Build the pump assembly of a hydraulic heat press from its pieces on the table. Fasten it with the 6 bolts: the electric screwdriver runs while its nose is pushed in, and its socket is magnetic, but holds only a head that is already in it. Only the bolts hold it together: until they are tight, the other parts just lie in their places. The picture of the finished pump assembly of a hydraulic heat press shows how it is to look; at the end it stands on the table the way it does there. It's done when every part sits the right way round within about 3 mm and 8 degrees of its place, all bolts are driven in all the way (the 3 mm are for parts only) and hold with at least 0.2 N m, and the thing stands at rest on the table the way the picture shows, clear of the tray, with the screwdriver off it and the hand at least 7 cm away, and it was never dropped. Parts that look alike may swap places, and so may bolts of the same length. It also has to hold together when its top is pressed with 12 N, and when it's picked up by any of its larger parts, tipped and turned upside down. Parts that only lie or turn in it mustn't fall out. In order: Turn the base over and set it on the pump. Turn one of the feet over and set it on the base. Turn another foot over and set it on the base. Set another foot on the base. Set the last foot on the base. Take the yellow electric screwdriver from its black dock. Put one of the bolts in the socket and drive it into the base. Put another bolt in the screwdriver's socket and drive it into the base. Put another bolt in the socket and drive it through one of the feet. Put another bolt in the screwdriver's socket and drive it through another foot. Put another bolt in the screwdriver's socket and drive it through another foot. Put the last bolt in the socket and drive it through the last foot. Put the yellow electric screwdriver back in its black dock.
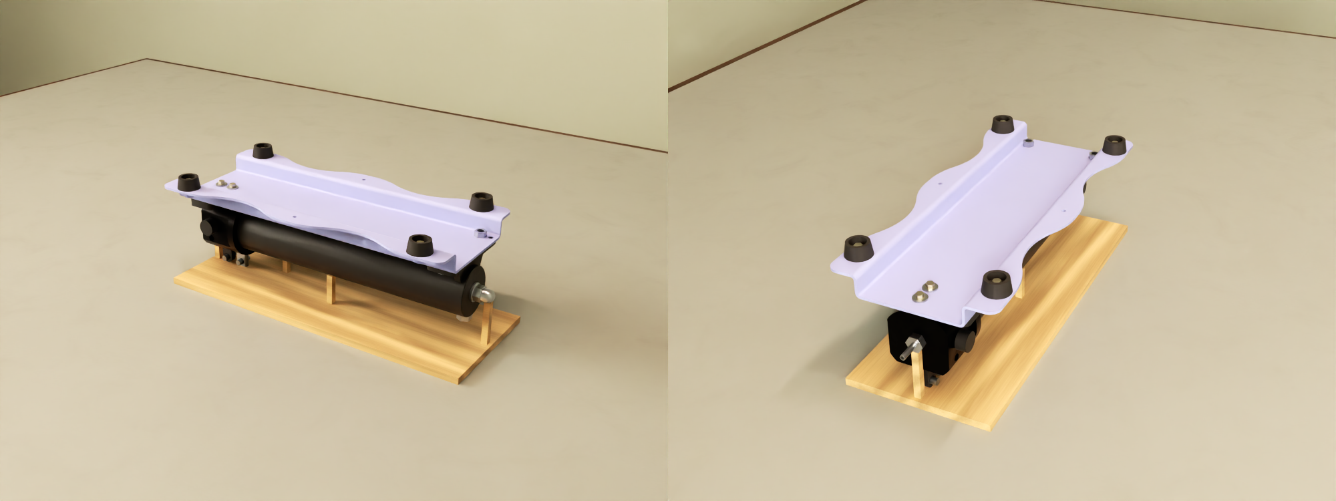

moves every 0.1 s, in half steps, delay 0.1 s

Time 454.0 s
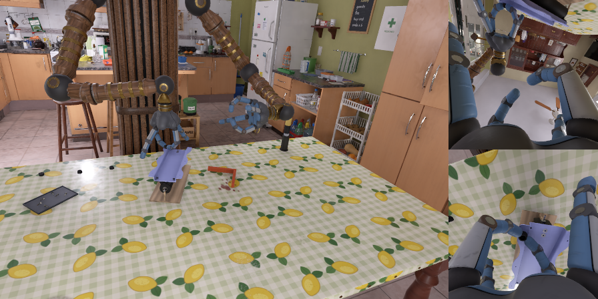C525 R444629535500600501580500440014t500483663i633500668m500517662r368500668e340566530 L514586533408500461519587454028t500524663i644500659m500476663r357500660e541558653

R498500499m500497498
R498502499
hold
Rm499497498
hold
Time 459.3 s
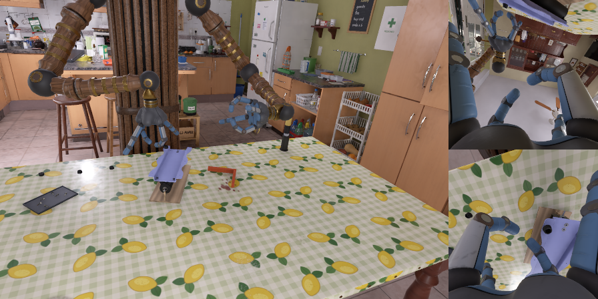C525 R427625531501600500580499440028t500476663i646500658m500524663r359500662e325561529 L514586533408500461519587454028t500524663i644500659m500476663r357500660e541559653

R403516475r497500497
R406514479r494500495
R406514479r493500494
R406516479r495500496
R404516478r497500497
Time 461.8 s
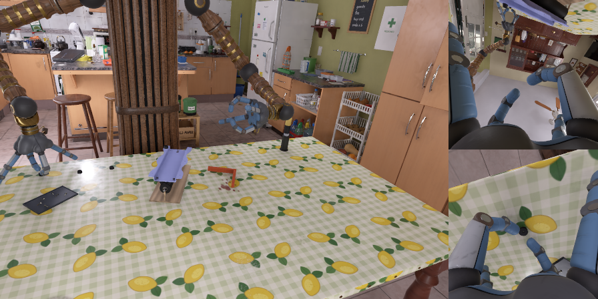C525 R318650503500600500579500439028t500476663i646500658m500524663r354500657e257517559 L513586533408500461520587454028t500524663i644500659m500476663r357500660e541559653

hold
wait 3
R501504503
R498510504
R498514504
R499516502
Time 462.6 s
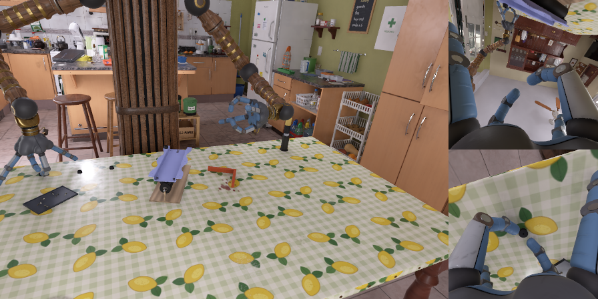C525 R318651503500600500579500439028t500476663i646500658m500524663r354500657e257517560 L513586533408500461519587454028t500524663i644500659m500476663r357500660e541559653

R499514502
R498508504
R498504504
hold
Rt500503501m500497501
Rt500504501m500496501
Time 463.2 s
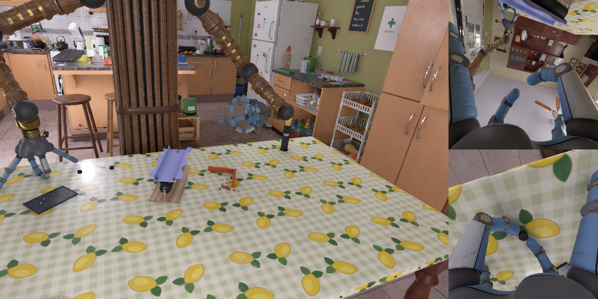C525 R318654503500600500579500439027t500477662i646500658m500524662r354500657e258519560 L513586533408500461519587454028t500524663i644500659m500476663r357500660e541559653

Rt500504501m500496501
Rt500504500m500495500
Rt500504500m500495500
Rt500500499m500499500r501500501
R499502502t500501499i497500503m500498498r505500504
R498498504i495500504r507500506
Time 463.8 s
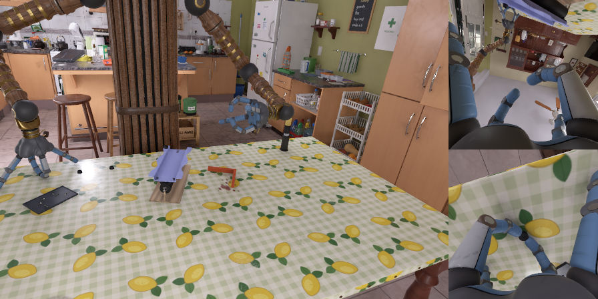C525 R318654503500600500579500439017t500482663i646500658m500519663r354500657e258519560 L513586533408500461519587454028t500524663i644500659m500476663r357500660e541559653

R496490503i494500505m500498499r508500506
R499480502i495500504r507500506
R501478503i494500505r507500505e495482493
R501482503
R501486503i497500502
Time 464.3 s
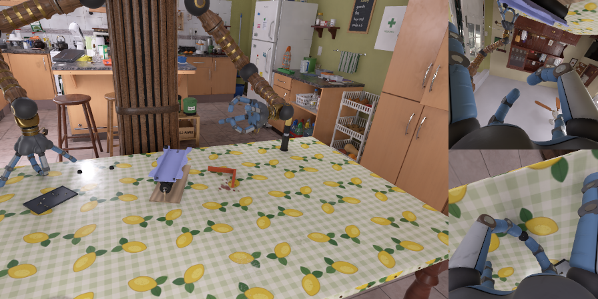C525 R318651504500600500579500439017t500482662i638500664m500519662r364500666e257517559 L513586533408500461519587454028t500524663i644500659m500476663r357500660e541559653

Ri500500499r501500501
Ri501500499
Ri497500502r501500501
hold
R502498501
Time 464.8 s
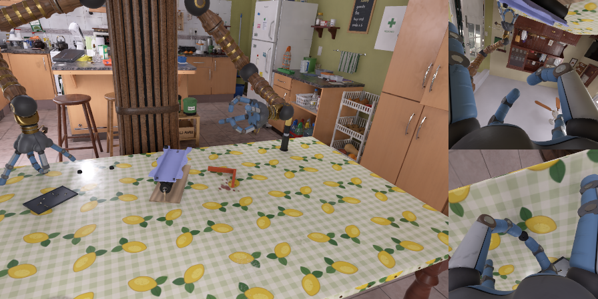C525 R318649504500600500579500439017t500482662i635500666m500519662r368500668e257515559 L513586533408500461519587454028t500524663i644500659m500476663r357500660e541559653

hold
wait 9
R499498502
R499490502 L494500499
R501480503 L484502497502500501500
R512464503503502495500 L467500491505500503500e495504493
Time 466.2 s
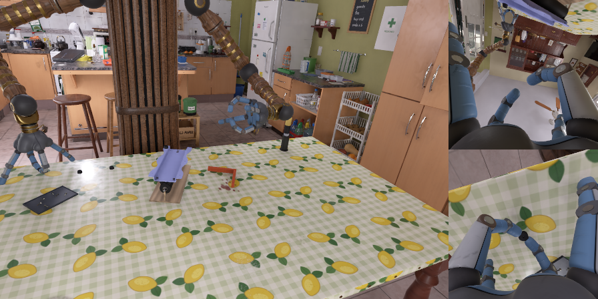C525 R318648504500600500579500439017t500482662i632500668m500519662r368500669e256515559 L512586532408500461519587454028t500524663i644500659m500476663r357500660e541559653

R527452504504504487500 L448498484509500504500
R550454502508508479500 L429500477511500505500e487512489
R573460496514510471500 L416502471514500507500
R584458492516512468500 L414500467517500506500e486514484
R587456491516512468500 L414498467517500506500
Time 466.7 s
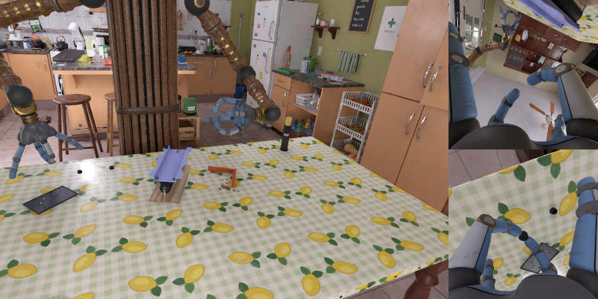C525 R332636503518598507574491433017t500482662i632500668m500519662r368500669e255511559 L494587525408500462514592464028t500524663i644500659m500476663r357500660e537562651

R586454493517510466500 L415496470514498507500e488512483
R582454495518510467500 L413496473515498505500
R581454497518510467500 L413496473517500506500
R583454498518510467500 L409498472517500506500e485512471
R587456495520510468500 L410500470517498506500
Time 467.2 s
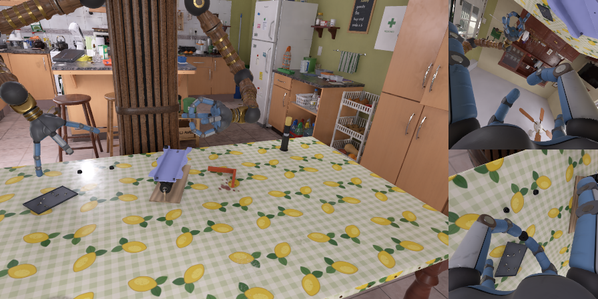C525 R356623502548585520562483424017t500482662i632500668m500519662r368500669e258517558 L469586516407500462508598480028t500524663i644500660m500476663r357500660e534565645

R588458492520510468500 L414500467515498505500e484510464
R589458496520510468500 L416500468514498507500
R590458502521508470500 L417502469514498507500e483510458
R589460503521508470500 L429500472513498504500
R587460500522508468500e542556491 L446498478512500503500
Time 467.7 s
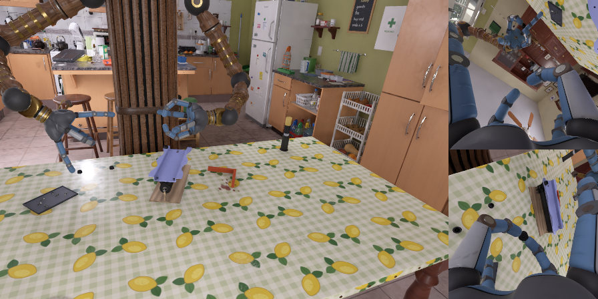C525 R382610501572563530550483415017t500482662i632500668m500519662r368500669e266531555 L445587506407500462502600494028t500524663i644500660m500476663r357500660e529568635

R585460499522506468500 L465498485507498503500
R585460495521506470500 L479498492504498502500
R587460495523506471500 L492498498
R589460496524504469500e561556485
R587458495524504469500
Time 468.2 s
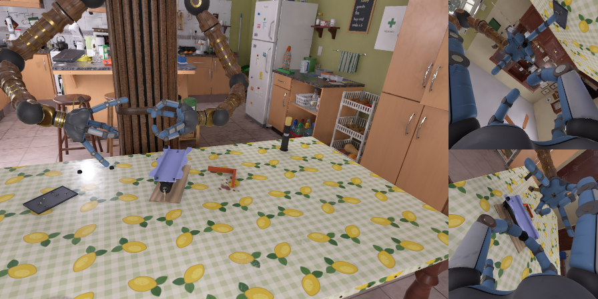C525 R406598499587532536541491409017t500482662i632500668m500519662r368500669e279546553 L438586503408500462500600500028t500524663i644500660m500476663r357500660e527569629

R585456495523504471500
R575462496519504474500
R562470501517502479500e552536494
R543480503511502486500
R525488503507502490500
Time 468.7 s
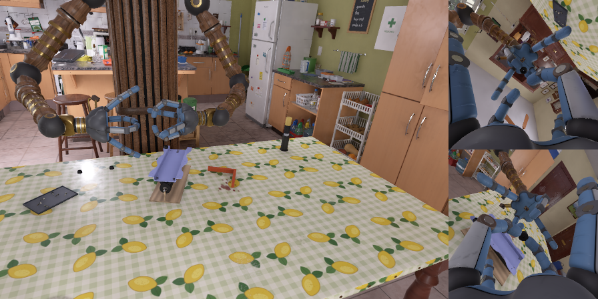C525 R427587498592504538538499408017t500482662i632500668m500519662r368500669e296559550 L438586503408500462500600499028t500524663i644500660m500476663r357500660e527570629

R512494503
hold
hold
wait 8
L499498502
L491498500
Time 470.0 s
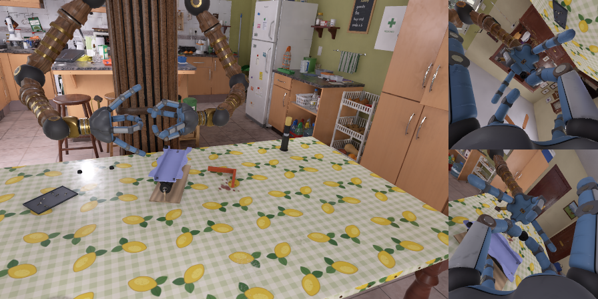C525 R429586498593500538538500407017t500482662i632500668m500519662r368500669e299561550 L438586503408500462500600499028t500524663i644500660m500476663r357500660e527570629

L482498496
L471498490499502502500e489504477
L465498485498502504500
L465498485
L471498490
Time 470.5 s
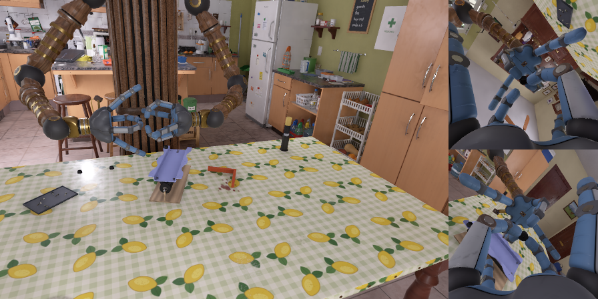C525 R429586498593500538538500407017t500482662i632500668m500519662r368500669e299561550 L431586499407498463498600499028t500524663i644500660m500476663r357500660e524571625

L482498496
Rt500502499 L490500497
L496500498e503496490
hold
hold
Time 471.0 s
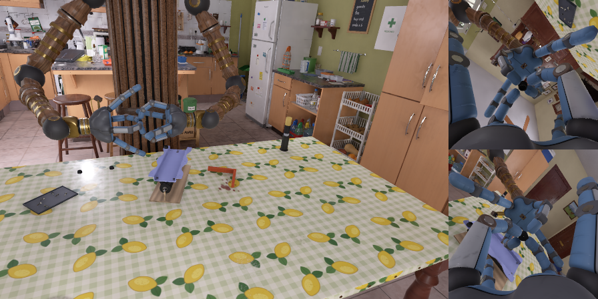C525 R429586498593500538538500407017t500482662i632500668m500519662r368500669e299561550 L427586497407498463499600499028t500524663i644500660m500476663r357500660e522571622

Lt500497500i502500498m500503500r497500497
Lt500495500m500505500
Lt500495500m500505500
Lt500495500m500505500r497500497
R501498503 Lt500495500m500505500
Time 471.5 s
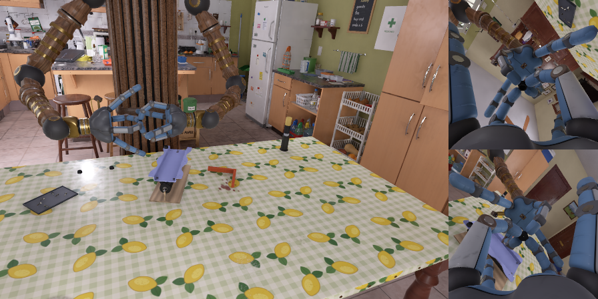C525 R429586498593500538538500407017t500482662i632500668m500519662r368500669e299561550 L427586497407498463499600499018t500519663i643500660m500481663r357500661e522571622

Lt500495500m500505500
Lt500499498i502500498m500503497r497500497
Lt500499497i499500500m500504496r499500499
Li498500502m500503496r501500501
Li498500501r501500501
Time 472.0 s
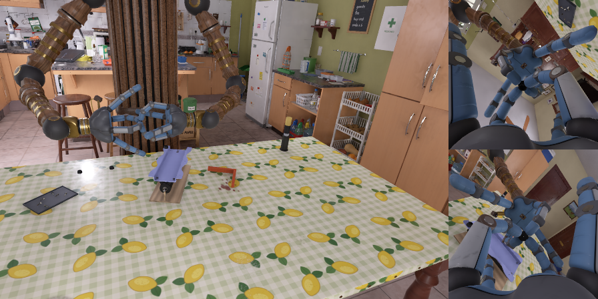C525 R429586498593500538538500407017t500482662i632500668m500519663r368500669e299561550 L427586497407498463499600499014t500517663i640500663m500483663r360500663e522571622

Lt500498499m500502498r501500501
Li500500499m500502499
Li502500498
Lr501500501
hold
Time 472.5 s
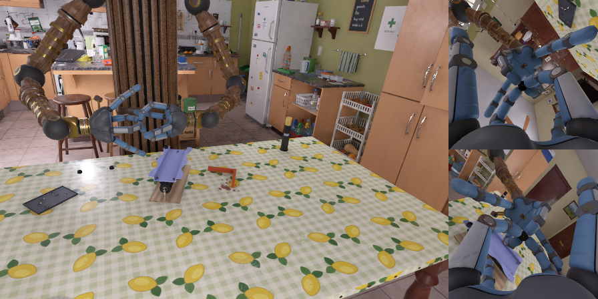C525 R429586498593500538538500407017t500482662i632500668m500519663r368500669e299561550 L427586497407498463499600499015t500517663i632500669m500482663r361500664e522571622

hold
Lm500503498
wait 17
Rt500501499m500499499
Rt500499500m500501500
hold
Rt500498500m500502500
Rt500498500m500502500
Rt500497500m500504500
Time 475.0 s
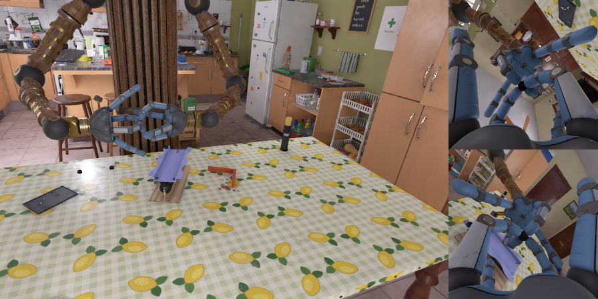C525 R429586498593500538538500407020t500481663i632500668m500520663r368500669e299561550 L427586497407498463499600499015t500517663i632500669m500482663r362500664e522571622

Rt500497500i506500496m500503500r494500495
Rt500497500i510500493r490500492
Ri510500492r489500492
Ri507500494r492500494
Ri504500496r496500496 L505498504
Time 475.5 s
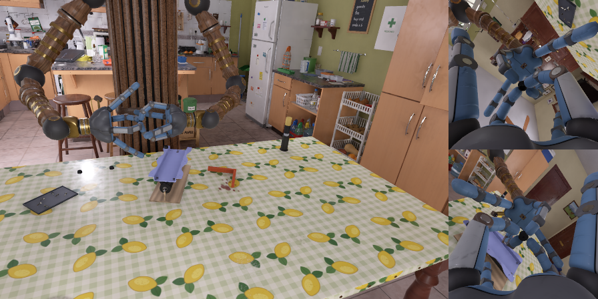C525 R429586498593500538538500407028t500476663i641500662m500524663r359500662e299561550 L427586497407498463499600499015t500517663i632500669m500482662r362500664e522571622

Rr498500498 L513500506
R496498500 L521502508503500495500
R488498497i505500496 L526508506506500487500
R474500494 L523514498509500478500
R460502492499500502500e481486498 L515518492511500472500
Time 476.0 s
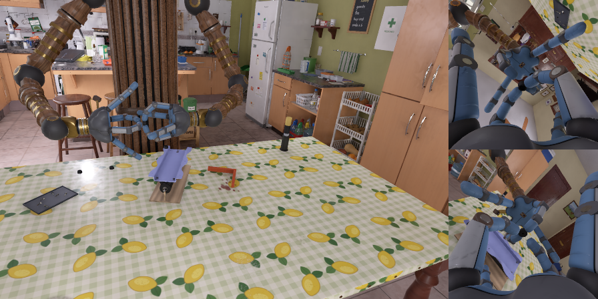C525 R427586498593500538538500407028t500476663i641500662m500524663r354500658e298561550 L431588498407503462503600501015t500517663i632500669m500482662r362500664e526569623

R453512495493500510500i504500497 L508520488513500469500e573430442
R455528505485500522500 L507520486514500467500
R464536516480498528500 L508520484514500467500
R469536523479498530500i501500499 L505520485514500467500e554402413
R472536526481498531500 L506520483512500466500
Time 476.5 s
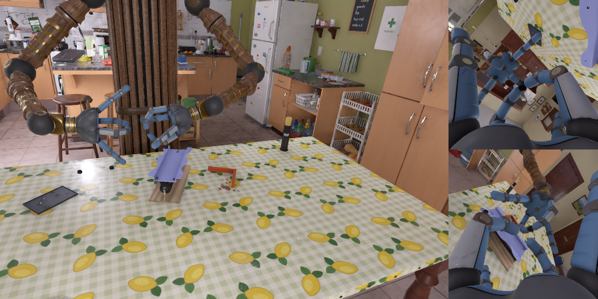C525 R416593497591517537538496408028t500476663i646500658m500524663r354500658e289554551 L434595494413535465532594514014t500517663i632500669m500482662r362500664e545550608

R473536529481496531500 L505520485512500466500e530384397
R475536528481496531500 L506518487514500467500
R475536528480496532500 L508518488514500467500
R473536527480496532500e467444473 L507518486512500466500e484388396
R473536527481496531500 L505518485512500466500
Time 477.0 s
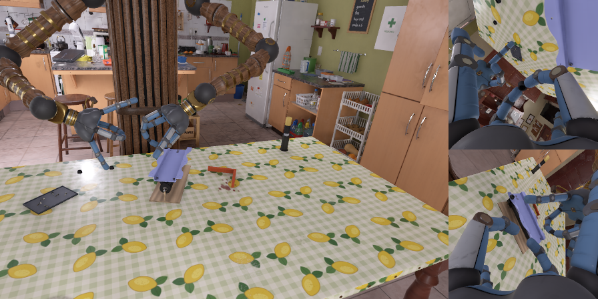C525 R408605504581549533542490410028t500476663i646500657m500524663r354500658e277542549 L436602489429564472559577525014t500516663i632500669m500483662r362500664e552519581

R473538529481494531500 L505520485514500467500m500502499
R474538530481494531500 L505522485514500467500e445428417
R476538531482494532500 L506520483512498466500
R477540529482494532500 L505520485513498464500m500503499
R478540527482494532500 L504520487513500464500
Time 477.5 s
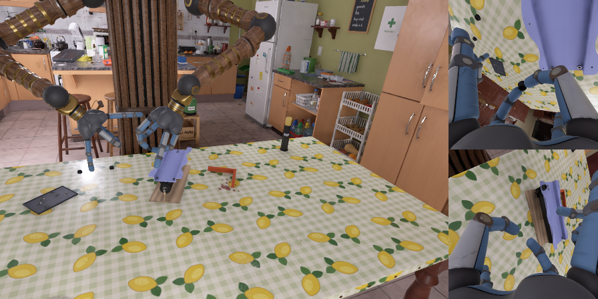C525 R400617512561575525550488414028t500476663i646500657m500524663r354500658e272527541 L438609484452586481579551533014t500516663i632500669m500482663r362500664e540496557

R475538528482494532500 L504520487512500466500
R475538528482494532500 L505522485512500466500m500503498
R477538529483492534500 L506524483512500466500e408488446
R480540528483492534500 L503528484514500467500
R480540523484492532500 L503532484513500469500
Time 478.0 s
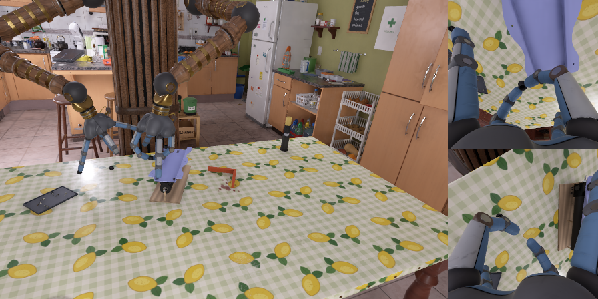C525 R392629518534593514559490420028t500476663i646500657m500524663r354500658e275523533 L440616479482598493590519538014t500516663i632500669m500483663r362500664e519489541

R481542526486492533500 L503538493510500476500
R482542532486492533500 L504540502504500487500
R487544527486494529500 L506536505e476524495
R492548521491496522500 L505524504
R495542515496498513500e534526485 L501510503
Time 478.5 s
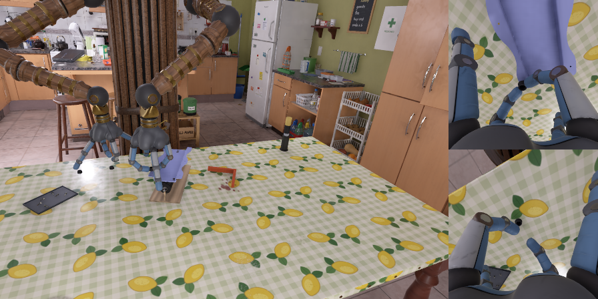C525 R386642524506600501566497425028t500476663i646500657m500524663r354500658e286531527 L442626477500600501592500539014t500516663i632500669m500483663r362500664e503495535

R498528508 L501502503498500499500
R498516504
hold
hold
hold
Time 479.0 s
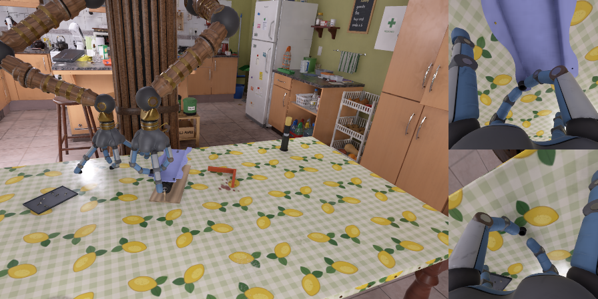C525 R384649526500600500567500426028t500476663i646500657m500524663r354500658e290535526 L442628477500600500592500539014t500516663i632500669m500483663r362500664e503495535

hold
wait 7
L499502502
L500506500
L502506501
L501504503
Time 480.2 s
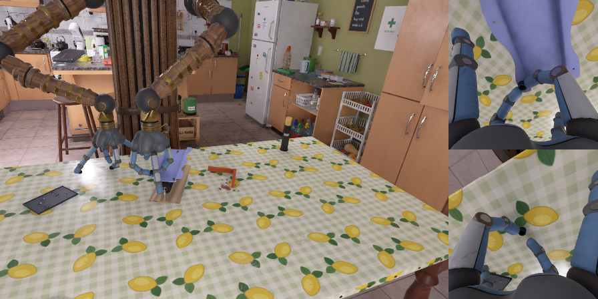C525 R384649526500600500567500426028t500476663i646500657m500524663r354500658e290535526 L442629477500600500592500539014t500516662i632500669m500483662r362500664e502496535

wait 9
L501502503
L501498503
L501500503
L501502503
L501504503
hold
hold
hold
hold
hold
hold
hold
hold
L500502504
L500500504
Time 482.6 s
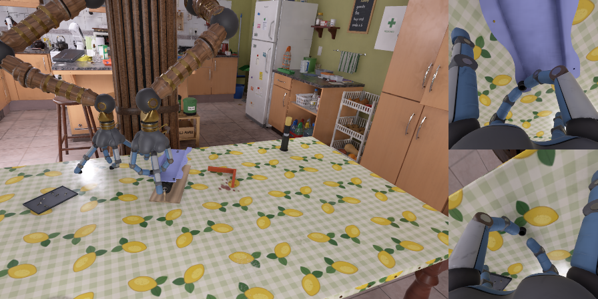C525 R384649526500600500567500426028t500476663i646500657m500524663r354500658e290535526 L442629477500600500592500539013t500516662i632500669m500483662r362500664e502497535

L502498505
L502500505
L501504503
hold
hold
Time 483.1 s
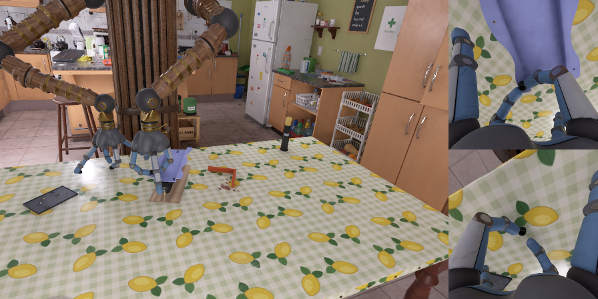C525 R384649526500600500567500426028t500476663i646500657m500524663r354500658e290535526 L442629477500600500592500539013t500516662i632500669m500483662r362500664e502497535

hold
hold
hold
hold
hold
hold
hold
L501500503
L501498503
L500500504
L500504504
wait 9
L501502503
L502498505
L502500505
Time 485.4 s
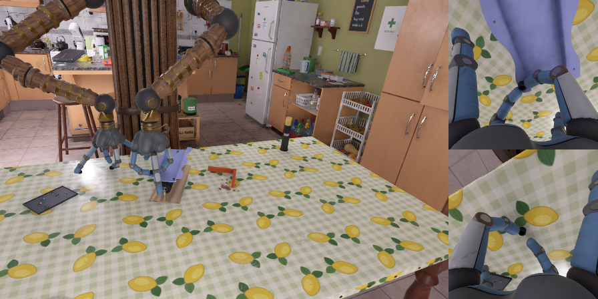C525 R384649526500600500567500426028t500476663i646500657m500524663r354500658e290535526 L442629477500600500592500539013t500516662i632500669m500483662r362500664e502497535

L501504503
L499504502
hold
hold
hold
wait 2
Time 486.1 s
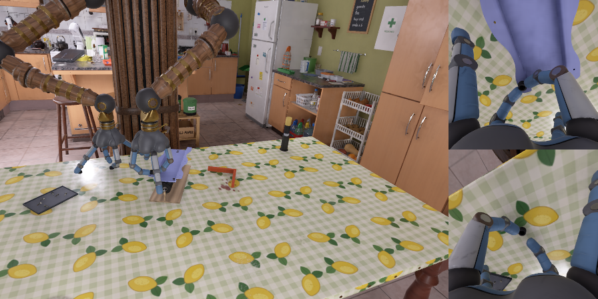C525 R384649526500600500567500426028t500476663i646500657m500524663r354500658e290535525 L442629477500600500592500539013t500516662i632500669m500483662r362500664e502497536

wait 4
L501500503
L502500501
L502502501
L502506501
hold
hold
hold
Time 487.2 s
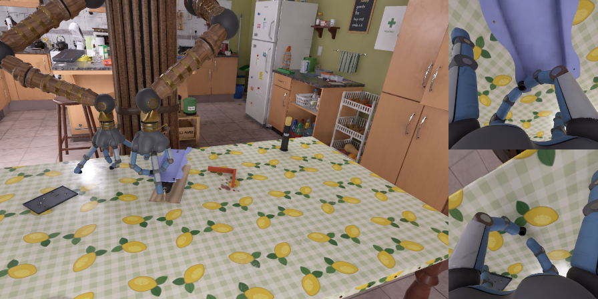C525 R384649526500600500567500426028t500476663i646500657m500524663r354500658e290535526 L442629477500600500592500539013t500516661i632500669m501483662r362500664e502497536

hold
Lm499502500
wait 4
L503502504
L503500504
L503502504
L503504504e490504497
hold
hold
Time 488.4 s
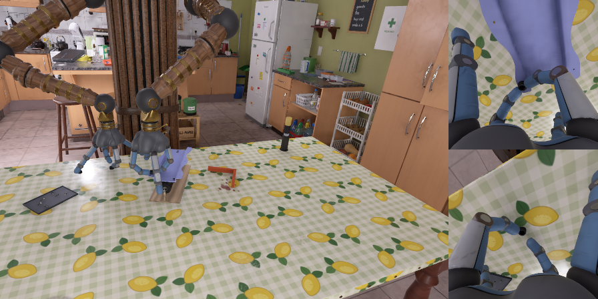C525 R384649526500600500567500426028t500476663i646500657m500524663r354500658e290535526 L442629477500600500592500539013t500516662i632500669m500483662r362500664e502497535

hold
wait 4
Lm498502499
hold
hold
L501500503
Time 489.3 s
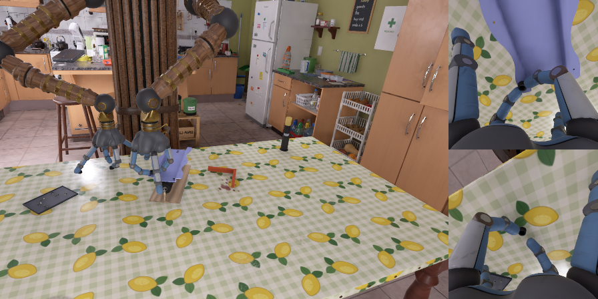C525 R384649526500600500567500426028t500476663i646500657m500524663r354500658e290535526 L442629477500600500592500539013t500516661i632500669m500483662r362500664e502496535

hold
L501502503m500503499
L501504503
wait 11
L501502503
L500500504
hold
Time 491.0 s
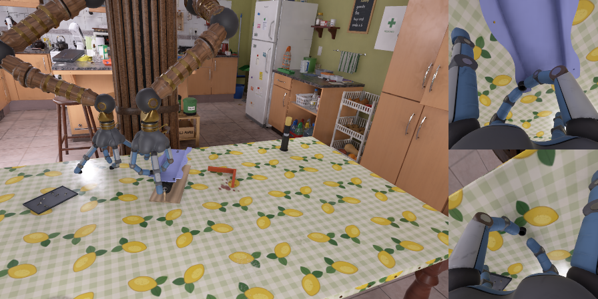C525 R384649526500600500567500426028t500476663i646500657m500524663r354500658e290535526 L442629477500600500592500539013t500516662i632500669m499483662r362500664e502497535

L501504503m501502499
hold
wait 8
L500502504
L500500504
hold
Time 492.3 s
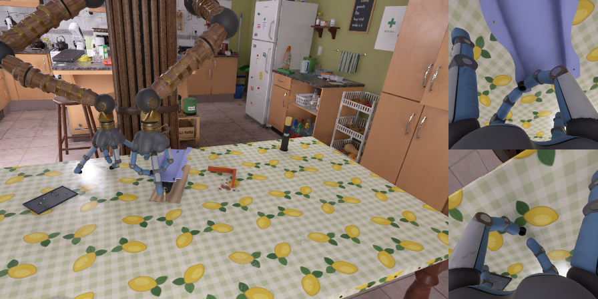C525 R384649526500600500567500426028t500476663i646500657m500524663r354500658e290535526 L442629477500600500592500539013t500516662i632500669m499483662r362500664e502497535

L501502503
L501504503
hold
hold
hold
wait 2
